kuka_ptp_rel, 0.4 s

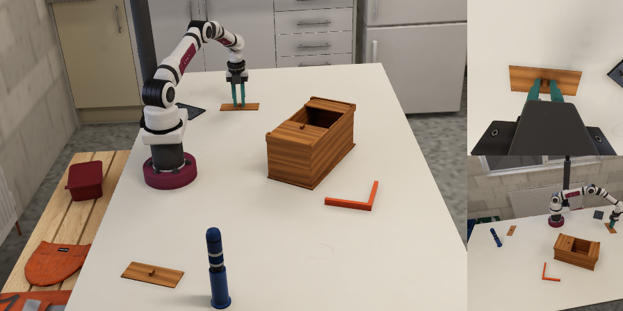R joints -68 65 58 -18 67 144, 199 498 17, 0 0 -100, -100 7 0, 20. Camera 363 -1603 975, -8 87 -49, 100 5 -8

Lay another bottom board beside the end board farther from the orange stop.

PTP_REL {A1 0.00, A2 0.07, A3 -0.09, A4 -0.03, A5 0.09, A6 -0.02}
GRIP(0.0)
